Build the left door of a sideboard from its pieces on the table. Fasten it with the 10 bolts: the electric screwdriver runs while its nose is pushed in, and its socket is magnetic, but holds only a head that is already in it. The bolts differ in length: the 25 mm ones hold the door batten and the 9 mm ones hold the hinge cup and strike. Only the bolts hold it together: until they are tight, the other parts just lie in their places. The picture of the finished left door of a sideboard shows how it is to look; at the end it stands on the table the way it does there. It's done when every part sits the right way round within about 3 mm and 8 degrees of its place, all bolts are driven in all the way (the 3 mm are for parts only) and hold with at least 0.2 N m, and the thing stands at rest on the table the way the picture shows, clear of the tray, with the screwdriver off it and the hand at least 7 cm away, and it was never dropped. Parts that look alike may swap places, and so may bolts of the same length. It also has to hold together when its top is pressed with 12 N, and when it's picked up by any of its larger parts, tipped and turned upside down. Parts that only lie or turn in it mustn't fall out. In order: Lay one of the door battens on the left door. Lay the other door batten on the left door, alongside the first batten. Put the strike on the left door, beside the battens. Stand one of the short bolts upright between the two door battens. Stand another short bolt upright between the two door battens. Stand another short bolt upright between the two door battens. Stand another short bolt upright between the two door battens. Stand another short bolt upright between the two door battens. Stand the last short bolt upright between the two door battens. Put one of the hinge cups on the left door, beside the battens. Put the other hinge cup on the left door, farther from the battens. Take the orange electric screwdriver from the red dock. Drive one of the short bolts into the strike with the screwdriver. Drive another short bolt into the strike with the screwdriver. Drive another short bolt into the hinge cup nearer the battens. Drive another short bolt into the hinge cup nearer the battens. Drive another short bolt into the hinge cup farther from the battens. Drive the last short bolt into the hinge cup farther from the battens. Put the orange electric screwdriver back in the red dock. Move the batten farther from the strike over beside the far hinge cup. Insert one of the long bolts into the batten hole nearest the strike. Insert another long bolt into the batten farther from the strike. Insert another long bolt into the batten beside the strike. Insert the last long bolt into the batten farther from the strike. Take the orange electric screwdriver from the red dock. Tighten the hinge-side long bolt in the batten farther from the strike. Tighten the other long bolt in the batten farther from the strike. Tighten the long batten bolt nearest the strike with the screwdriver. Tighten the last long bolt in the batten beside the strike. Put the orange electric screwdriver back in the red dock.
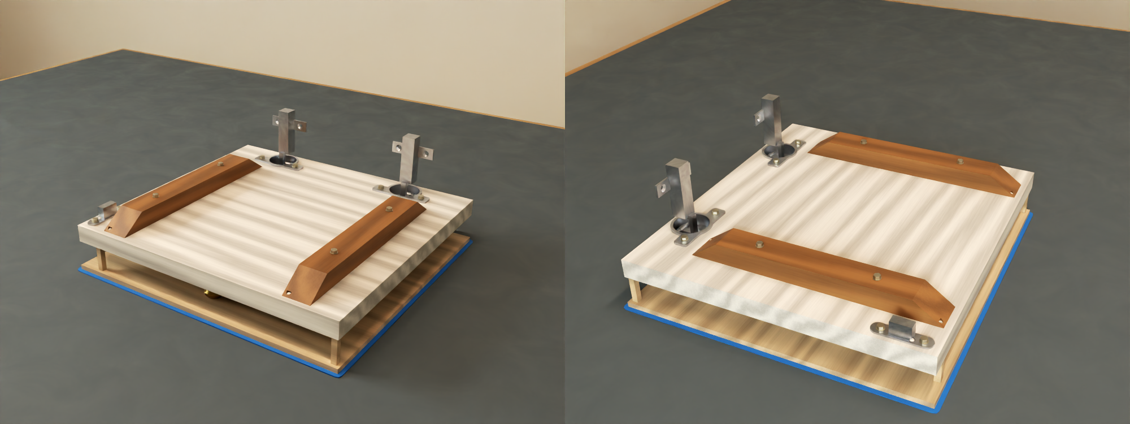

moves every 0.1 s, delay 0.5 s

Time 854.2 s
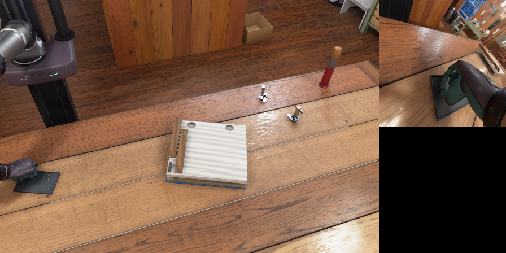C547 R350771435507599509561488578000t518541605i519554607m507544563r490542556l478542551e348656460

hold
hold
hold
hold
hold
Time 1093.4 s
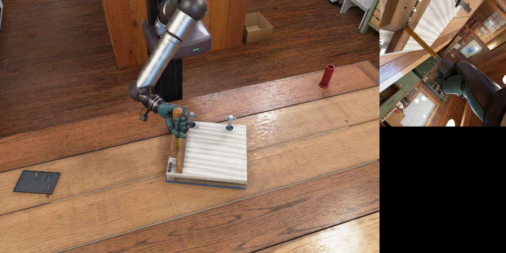C547 R498717441530507405591526531000t535563603i520536569m505534571r491528570l480527570e504638518

Rl497513478
R499500501
R499498500500500500500r499514478
R499497500
R499496501
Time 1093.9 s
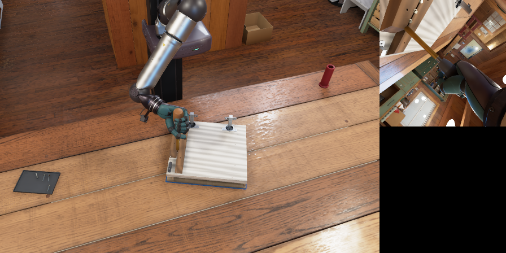C547 R498718441530507405591526531000t535563603i520536569m505534571r491528570l480527570e504639517

R499495501l498513478
R499492501
R500490501e504497503
R500489501
R500491501
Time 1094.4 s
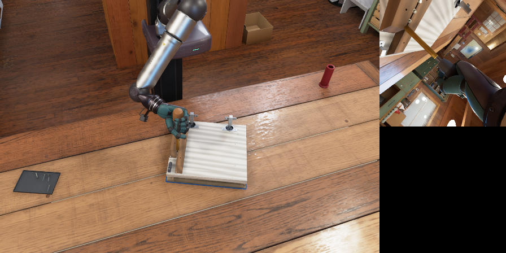C547 R498718441530508405591526532000t535563603i520536569m505534571r492528570l480527569e504638518

hold
R499497501
hold
Rr498514479
hold
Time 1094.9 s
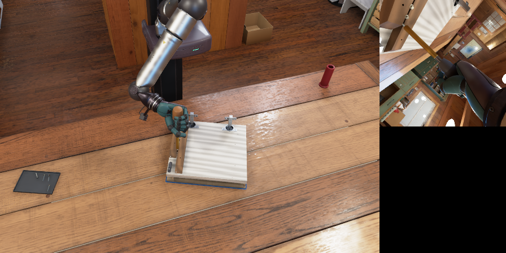C547 R498715441530507405591526531000t535563603i520536569m505534571r492528570l480527570e505637519

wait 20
Rr497514479
hold
hold
hold
hold
Rr498514479
hold
hold
hold
Rm499508485
hold
Rr499514479
hold
hold
hold
hold
hold
hold
hold
Ri501508489m498508485r498514479
hold
hold
hold
hold
hold
hold
hold
hold
hold
Rr497514478
hold
hold
hold
hold
hold
Rr498514479
hold
hold
Ri500508488
hold
hold
hold
hold
Ri501508488r499514479
hold
hold
hold
hold
hold
hold
hold
hold
hold
Rr498514478
hold
hold
hold
hold
hold
hold
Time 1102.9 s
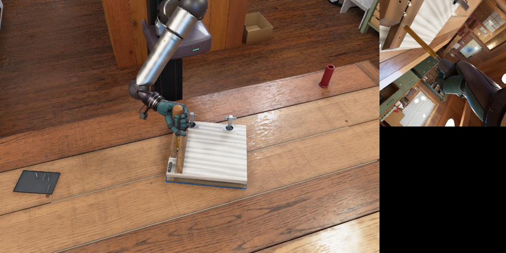C547 R498714441530507405591526531000t535563603i520537569m505534571r491528570l480527570e505636519

Rl497513478
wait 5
Rr497514479
hold
hold
Rl498514478
R499498500
R497492496r498514479
R493486489501500500500
R486490476501500499500
R481499467
R482510468501500499500
R487516477l497513478
R493517489r499514479
R497516496i501507488
R499510500
hold
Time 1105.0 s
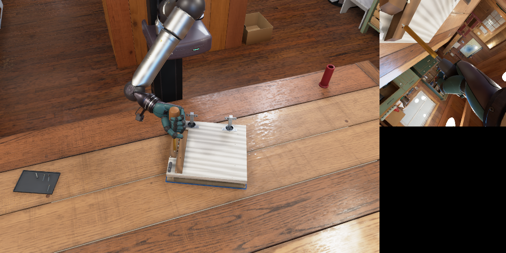C547 R493712432531507405592525531000t535563603i520537569m505534571r491528570l480527570e500640515

hold
hold
hold
hold
Rr498514479l498514478
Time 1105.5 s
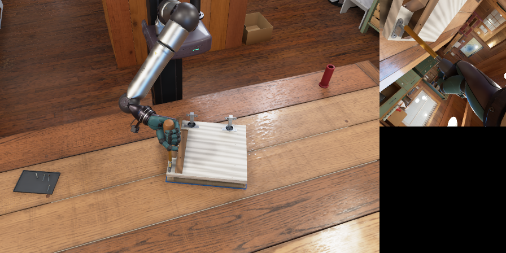C547 R491719428531507405592524531000t535563603i520536569m505534571r492528570l480527569e498646512

hold
hold
hold
hold
Rl497513478
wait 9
Rr497514479
hold
hold
hold
hold
Rr498514479
Rl498514478
hold
hold
hold
hold
hold
Rr499514479
Ri500508488
Rl497513478
hold
hold
hold
hold
hold
hold
hold
Rr498514479
Ri501508488
hold
hold
R500499501l498514478
hold
hold
R500499501
R500500501
hold
R500500501l497513478
R500500501
R500501501
R500501501
hold
hold
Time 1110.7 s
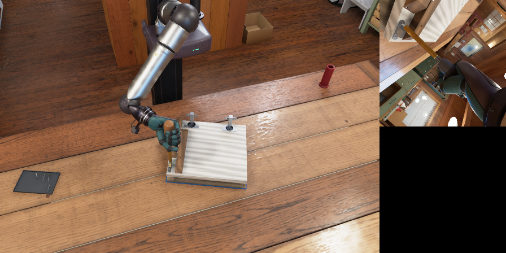C547 R491719428530507405592524531000t535563603i520537569m505534571r491528570l480527570e498646512

hold
hold
Rr497514478
hold
hold
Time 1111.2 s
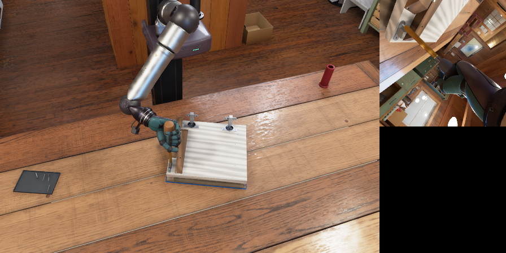C547 R491720428530507405592524531000t535563603i520537569m505534571r491528570l480527569e498646512

hold
Rl498514478
Rr498514479
hold
hold
hold
hold
R500499501501500500500
Rr499514479
Rl497513478
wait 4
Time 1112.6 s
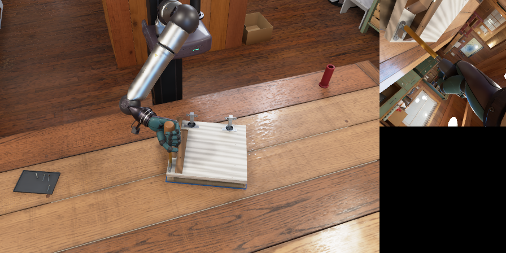C547 R491720427531507405592524531000t535563603i520537569m505534571r492528570l480527569e498646512

hold
hold
Ri501507488
Rr498514479l498514478
hold
hold
hold
hold
hold
Rl497513478
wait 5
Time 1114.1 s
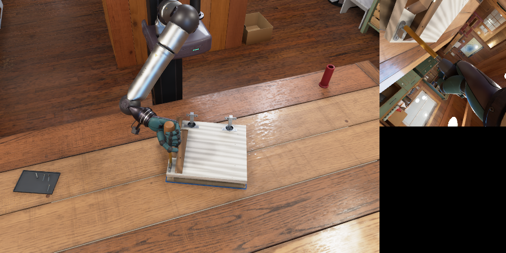C547 R491720427531507405592524531000t535563603i520536569m505534571r491528570l480527570e498646512

hold
hold
hold
Rm498508486
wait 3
Rl498514478
hold
Rr497514479
hold
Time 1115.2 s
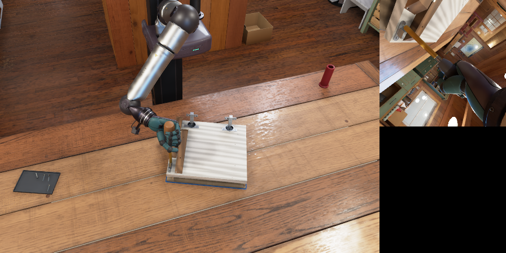C547 R491720427531507405592524531000t535563603i520536569m505535571r491528570l480527570e498646512

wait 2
R499499502500500500500
R499501502m498508485r498514479l497513478
R499504502
R499504501500500500500
R500503501
R500502501500500500500
Rr499514479
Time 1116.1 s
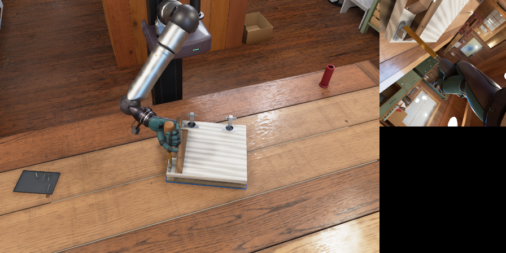C547 R491720428531507405592524531000t535563603i520536569m505534571r491528570l479527569e498647511

Ri501508488
R499501501
hold
Rl498514478
R500502501
Rm499508485
R500502502
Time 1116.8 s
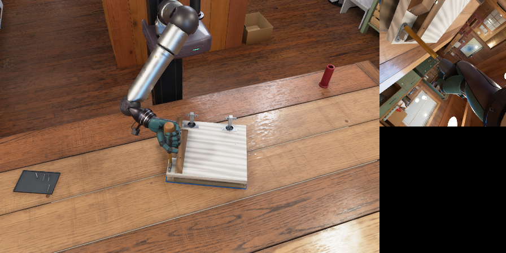C547 R491721428531507405592524531000t535563603i520537569m505534571r491528570l480527569e498647511

hold
R499502502
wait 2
R500502502
R500503501
hold
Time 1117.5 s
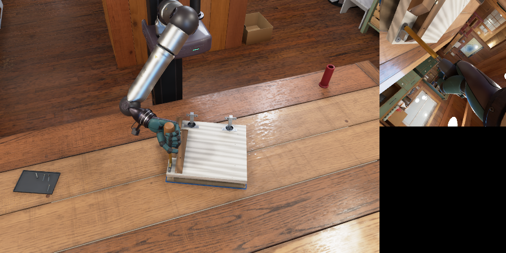C547 R491721428531507405592524531000t535563603i520537569m506534571r492528570l480527569e498648511

hold
Rr498514479l497513478
R499502502
hold
R500502502
